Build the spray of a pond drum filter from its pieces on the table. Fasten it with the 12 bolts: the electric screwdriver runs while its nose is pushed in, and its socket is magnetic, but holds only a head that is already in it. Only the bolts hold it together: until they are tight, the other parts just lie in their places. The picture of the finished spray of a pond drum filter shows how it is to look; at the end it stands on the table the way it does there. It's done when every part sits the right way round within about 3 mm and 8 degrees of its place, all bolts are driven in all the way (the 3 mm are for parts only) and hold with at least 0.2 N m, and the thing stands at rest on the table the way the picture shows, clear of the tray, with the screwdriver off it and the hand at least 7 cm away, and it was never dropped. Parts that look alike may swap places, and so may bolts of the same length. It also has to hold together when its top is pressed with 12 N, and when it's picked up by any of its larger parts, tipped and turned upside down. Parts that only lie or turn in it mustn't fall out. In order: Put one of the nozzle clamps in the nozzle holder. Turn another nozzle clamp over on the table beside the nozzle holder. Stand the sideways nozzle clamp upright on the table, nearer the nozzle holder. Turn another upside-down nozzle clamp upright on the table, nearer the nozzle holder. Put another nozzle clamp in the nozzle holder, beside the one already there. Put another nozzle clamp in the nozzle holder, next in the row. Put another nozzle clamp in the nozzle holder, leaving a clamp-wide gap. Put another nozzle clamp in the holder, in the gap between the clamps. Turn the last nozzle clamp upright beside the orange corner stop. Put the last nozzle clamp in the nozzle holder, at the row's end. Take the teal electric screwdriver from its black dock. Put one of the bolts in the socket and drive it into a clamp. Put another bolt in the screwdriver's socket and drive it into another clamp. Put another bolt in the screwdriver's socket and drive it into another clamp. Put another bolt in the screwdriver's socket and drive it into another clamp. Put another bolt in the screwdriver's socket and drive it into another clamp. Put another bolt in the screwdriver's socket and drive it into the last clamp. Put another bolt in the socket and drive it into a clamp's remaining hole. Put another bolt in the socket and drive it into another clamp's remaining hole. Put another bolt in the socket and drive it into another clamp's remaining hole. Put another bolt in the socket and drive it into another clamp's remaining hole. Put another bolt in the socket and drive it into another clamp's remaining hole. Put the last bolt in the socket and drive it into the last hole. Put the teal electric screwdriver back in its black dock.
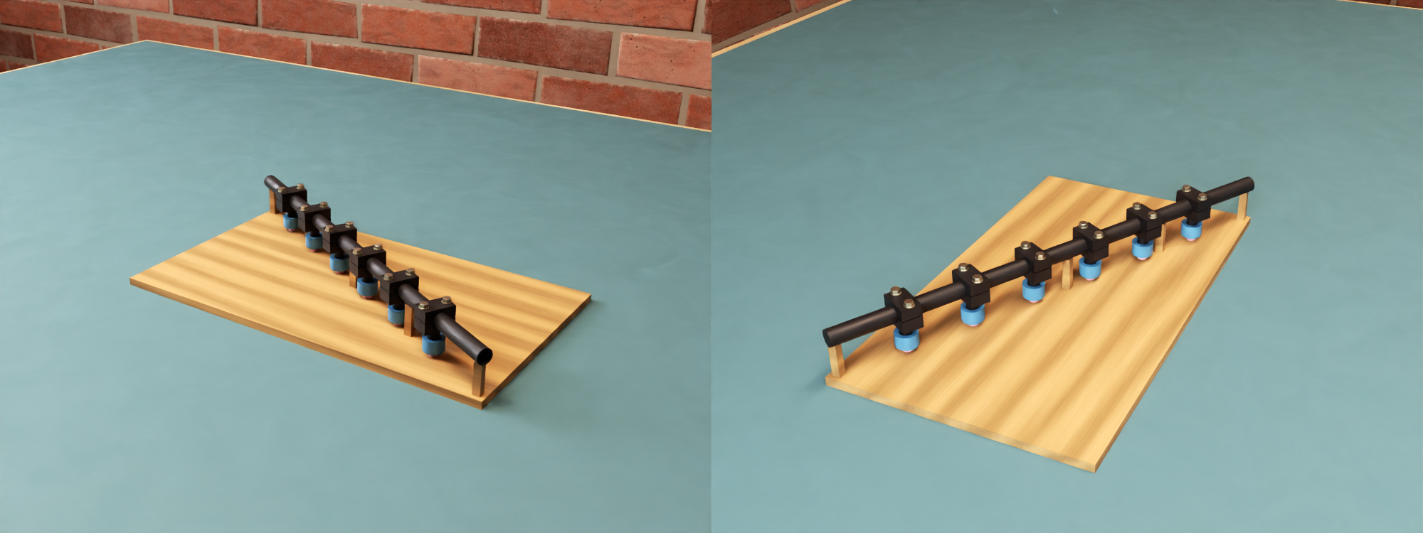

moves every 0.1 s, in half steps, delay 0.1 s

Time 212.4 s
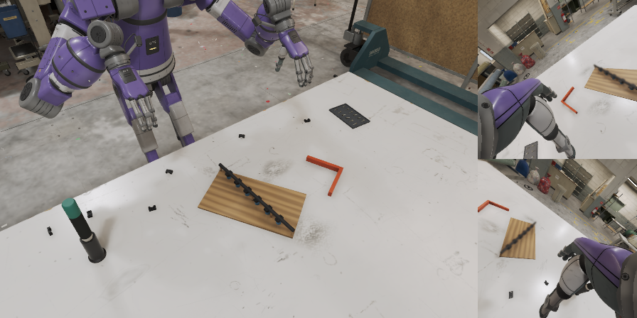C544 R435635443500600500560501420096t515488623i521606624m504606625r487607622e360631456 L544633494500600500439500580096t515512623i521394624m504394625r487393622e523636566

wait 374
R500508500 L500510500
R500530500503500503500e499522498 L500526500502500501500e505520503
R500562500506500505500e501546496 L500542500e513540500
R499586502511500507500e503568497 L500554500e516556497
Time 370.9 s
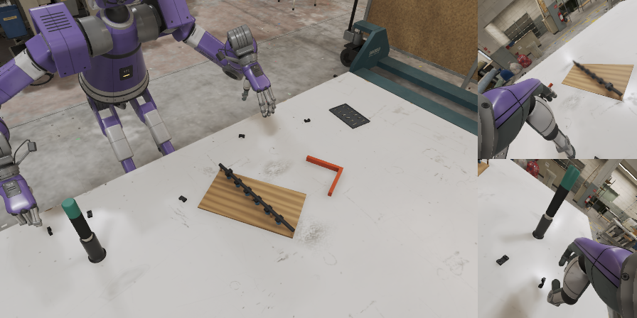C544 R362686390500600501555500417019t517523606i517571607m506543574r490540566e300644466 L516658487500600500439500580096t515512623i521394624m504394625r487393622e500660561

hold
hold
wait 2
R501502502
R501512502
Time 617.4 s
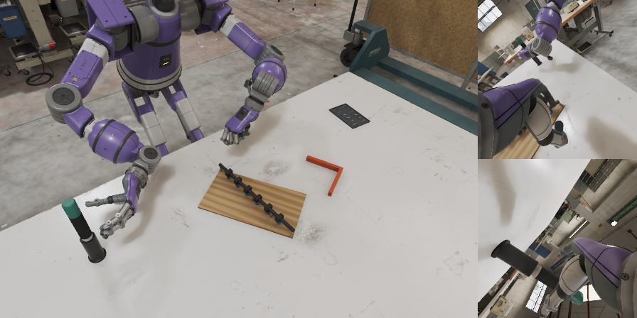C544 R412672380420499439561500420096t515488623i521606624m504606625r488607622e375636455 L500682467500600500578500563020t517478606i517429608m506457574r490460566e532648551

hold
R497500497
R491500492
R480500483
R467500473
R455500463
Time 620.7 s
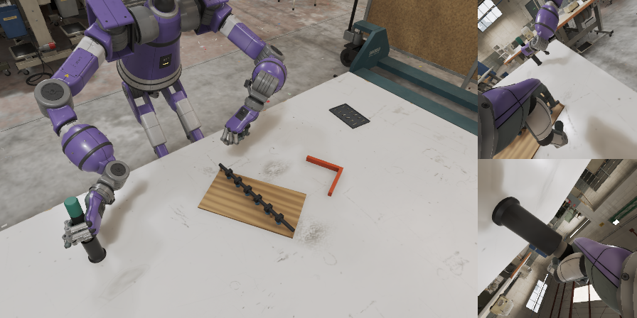C544 R391672364420499439561500420000t535563603i520538570m505538571r491534565e368633457 L500682467500600500578500563020t517478606i517429608m506457574r490460566e532649551

Rt500502499m500503489
Ri501509488m500504488r499508488
Rm500505488
Ri501509488r500509488
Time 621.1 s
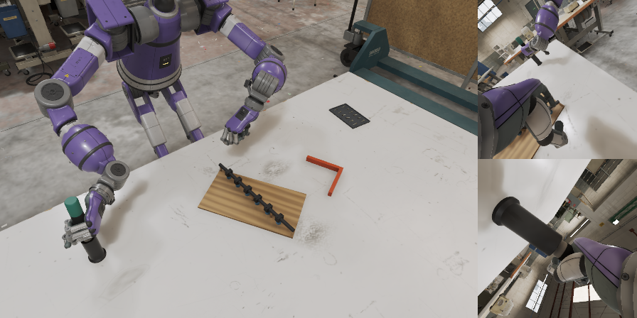C544 R391672364420499439561500420000t535563603i520538570m505537569r490534564e368633457 L500682467500600500578500563020t517478606i517429608m506457574r490460566e532649551

Rm500506488
Ri501509488
hold
Ri501509487
Rm500506488
hold
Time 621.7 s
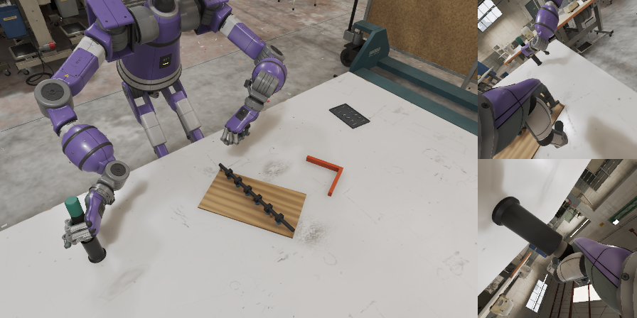C544 R391672364420499439561500420000t535563603i520537569m505537569r491533563e368633457 L500682467500600500578500563020t517478606i517429608m506457574r490460566e532649551

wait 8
Rm500506487
hold
hold
Rm500506488r499510490
hold
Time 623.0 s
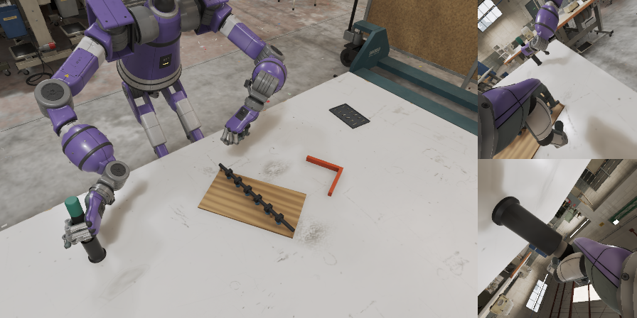C544 R391672364420499440560500420000t535563603i520537569m505536568r491533563e368633457 L500682467500600500578500563020t517478606i517429608m506457574r490460566e532649551

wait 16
Rm500506489
hold
Ri500509487
hold
hold
hold
Ri501509488
hold
hold
hold
hold
hold
R505498503
R505492503m500507489
R506480500
R504462501r500510490
R502446501
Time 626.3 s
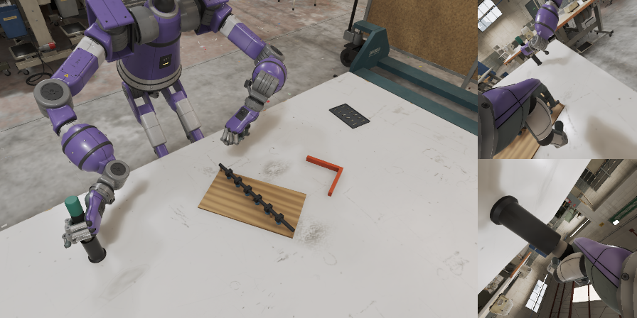C544 R392670364420499439561500420000t535563603i520537569m505536568r491533563e368632457 L500682467500600500578500563020t517478606i517429608m506457574r490460566e532649551

R498436501501502498500i502509488
R498432501
R498428501
R500430500
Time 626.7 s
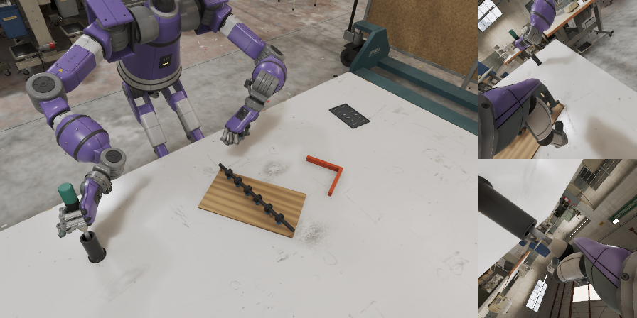C544 R392658364420500440560500420000t535563603i520537569m505536568r491533563e364628457 L500682467500600500578500563020t517478606i517429608m506457574r490460566e532649551

R500438500r499510490e488472502
R500452500
R500466500i501509488
R500482500
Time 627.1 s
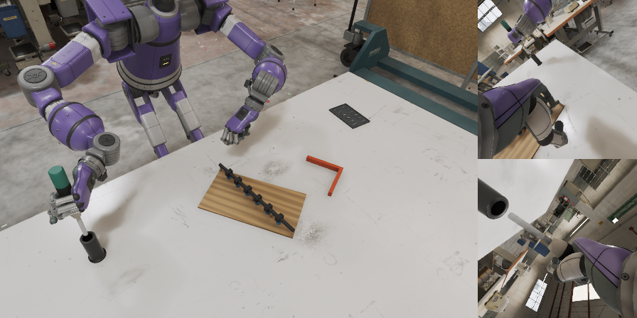C544 R392645364420500440560500420000t535563603i520537569m505536568r491533563e361623458 L500682467500600500578500563020t517478606i517429608m506457574r490460566e532648551

R500490500
hold
hold
hold
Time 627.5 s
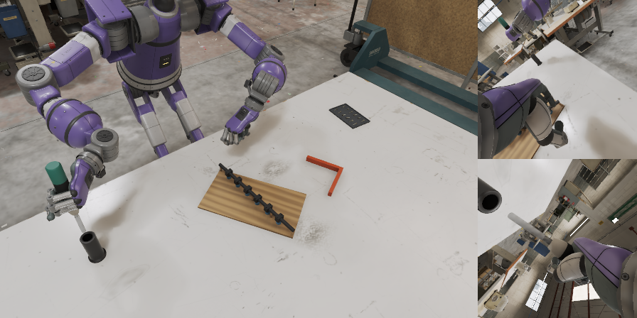C544 R392643364420500440560500420000t535563603i520537569m505536568r491533563e360622458 L500682467500600500578500563020t517478606i517429608m506457574r490460566e532648551

Ri500509489
hold
hold
hold
hold
hold
hold
Rr499510490
Ri501509489
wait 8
Ri502509489
hold
hold
hold
hold
hold
hold
Ri501510489
B500501500
B501503500
B502507499
B504511498
B505514498
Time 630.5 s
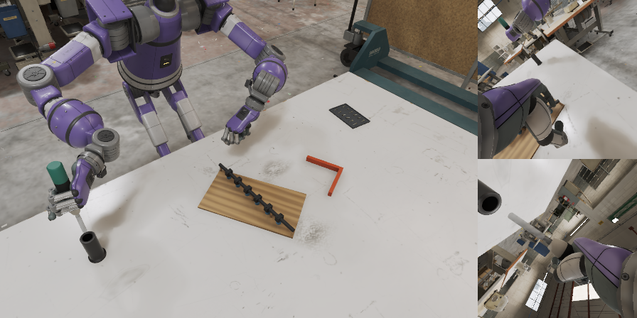C544 R393643364420500440560500420000t535563603i520537569m505536568r491533563e361622458 L501682467500600500578500563020t517478606i517429608m506457574r490460566e533648551

B506517498
Ri500509489 B506521497
B507524497
B508527496
